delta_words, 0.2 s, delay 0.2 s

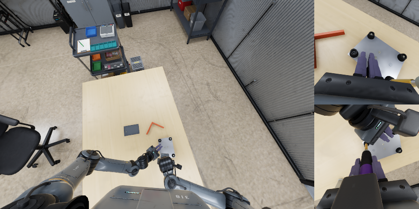R 47 843 -98, 0 100 -1, 8 1 100, 29. L 24 959 -11, 60 64 48, 63 0 -78, 9. Base. Camera 1056, 0 93 36, 100 0 0

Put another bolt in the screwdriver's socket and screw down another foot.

R right 1 down 5 tipaway 0 close 29 L right 1 up 1 near 14 cw 7 open 1 B500500500
